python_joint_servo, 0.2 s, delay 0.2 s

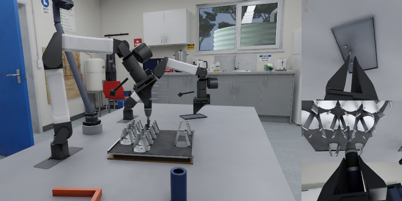R joints 41 -3 98 53 98 13, 332 -82 178, 49 24 -84, -44 90 0, 33. L joints -17 44 63 72 90 -9, 455 427 36, 1 1 -100, -14 99 1, 12. Camera 672 -941 344, -34 93 -16, 94 34 -3
right.servo_j([0.719, -0.051, 1.705, 0.929, 1.713, 0.220])
right.gripper.move(0.033)
left.servo_j([-0.294, 0.765, 1.102, 1.258, 1.574, -0.150])
left.gripper.move(0.012)

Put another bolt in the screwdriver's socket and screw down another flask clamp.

right.servo_j([0.726, -0.051, 1.729, 0.907, 1.716, 0.227])
right.gripper.move(0.023)
